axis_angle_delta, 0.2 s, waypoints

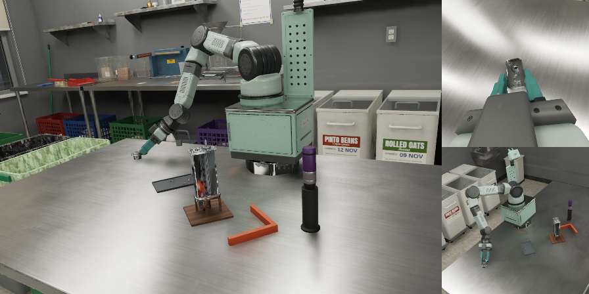R 69 -565 40, 41 -65 -64, -85 -53 0, 40. Camera 1164 505 480, -81 -50 -29, -50 86 -9

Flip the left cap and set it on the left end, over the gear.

position: 0.0 0.0 0.2; rotation: 0.40 0.58 0.71 0.8; gripper: 3.2
